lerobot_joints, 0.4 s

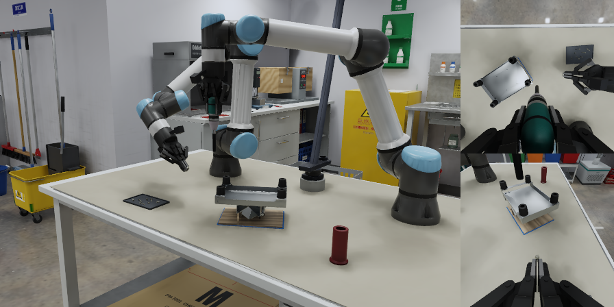R joints -23 -3 131 106 48 58, 462 -272 142, 0 73 -69, 100 0 0, 2. L joints 45 25 58 83 90 45, 437 -145 357, 0 0 -100, -1 -100 0, 35. Camera 1437 778 503, -74 -63 -22, -65 76 0
{"right_j1.pos": -23.3, "right_j2.pos": -2.8, "right_j3.pos": 131.0, "right_j4.pos": 105.7, "right_j5.pos": 48.3, "right_j6.pos": 58.2, "right_grip.pos": 2, "left_j1.pos": 45.0, "left_j2.pos": 24.8, "left_j3.pos": 58.1, "left_j4.pos": 82.7, "left_j5.pos": 90.1, "left_j6.pos": 44.5, "left_grip.pos": 41}

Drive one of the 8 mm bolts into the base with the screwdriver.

{"right_j1.pos": -22.3, "right_j2.pos": -3.5, "right_j3.pos": 134.8, "right_j4.pos": 97.7, "right_j5.pos": 36.1, "right_j6.pos": 50.5, "right_grip.pos": 0, "left_j1.pos": 45.0, "left_j2.pos": 24.7, "left_j3.pos": 58.2, "left_j4.pos": 82.8, "left_j5.pos": 90.1, "left_j6.pos": 44.5, "left_grip.pos": 30}
